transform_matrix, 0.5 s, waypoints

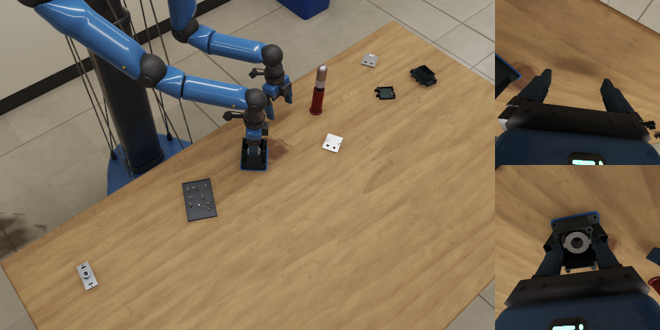R 477 170 64, 0 -1 -100, -73 68 -1, 59. L 393 360 54, 21 3 -98, -17 99 0, 94. Base. Camera 1246 -477 1359, -45 37 -81, 63 77 -1
right matrix: -0.682 -0.731 0.003 0.477 -0.731 0.682 -0.005 0.170 0.002 -0.006 -1.000 0.064; gripper: 0.059
left matrix: -0.963 -0.172 0.207 0.393 -0.169 0.985 0.032 0.360 -0.210 -0.004 -0.978 0.054; gripper: 0.094
base: 0.000 0.000 0.000

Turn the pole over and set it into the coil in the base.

right matrix: -0.732 -0.678 0.066 0.480 -0.676 0.735 0.052 0.148 -0.084 -0.006 -0.996 0.113; gripper: 0.052
left matrix: -0.963 -0.172 0.208 0.393 -0.169 0.985 0.032 0.360 -0.210 -0.004 -0.978 0.054
